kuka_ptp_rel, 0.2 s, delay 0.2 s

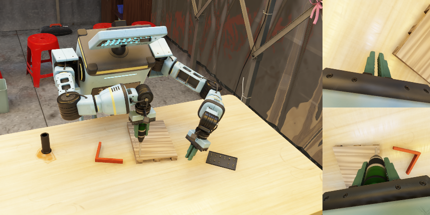R joints 121 14 -81 95 92 -99 82, 477 -5 175, 0 0 -100, 0 -100 0, 38. L joints 99 42 -69 85 90 -81 143, 581 206 62, 0 -36 -93, -97 -23 9, 9. Torso joints 357. Base. Camera 1657 -544 1150, -74 40 -54, 42 90 9

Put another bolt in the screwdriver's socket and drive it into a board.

R: PTP_REL {A1 -0.28, A2 0.04, A3 -0.17, A4 0.07, A5 -0.29, A6 0.22, A7 -0.02}
R: GRIP(0.3)
L: GRIP(9.3)
